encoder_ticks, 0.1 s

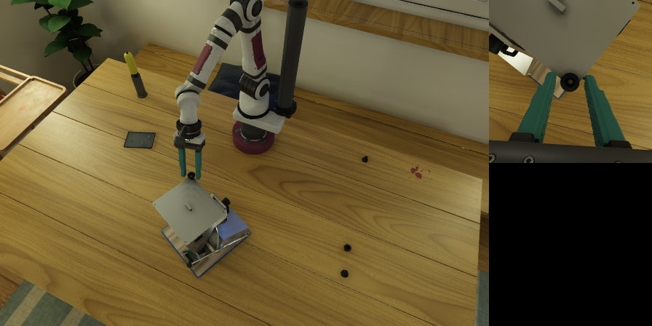R joints 17 2 128 15 37 125, 358 -55 211, 39 11 -91, 17 -98 -5, 36. Camera 768 315 1054, -51 -23 -83, -41 91 -1
2246,2068,3506,2221,2466,3467,36

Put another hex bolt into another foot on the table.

2246,2060,3498,2207,2482,3474,36
